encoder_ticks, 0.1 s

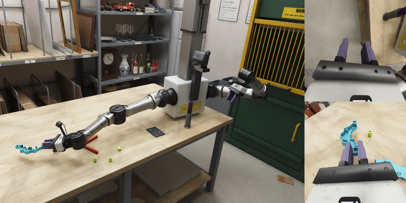R joints 54 83 -56 29 12 -68 -91, 170 -1029 95, -54 -81 -23, -83 55 0, 15. L joints 100 24 -59 102 115 -97 -12, 422 24 287, -8 -41 -91, -99 16 1, 36. Torso joints 88. Base. Camera 1357 -1140 834, -78 49 -39, 50 86 7
2667,2994,1410,2373,2184,1277,1010,15,3190,2326,1376,3204,3354,941,1916,36,88,0,0,2048

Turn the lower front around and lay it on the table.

2674,2996,1413,2377,2178,1273,1005,0,3190,2326,1376,3204,3355,942,1918,36,88,0,0,2048
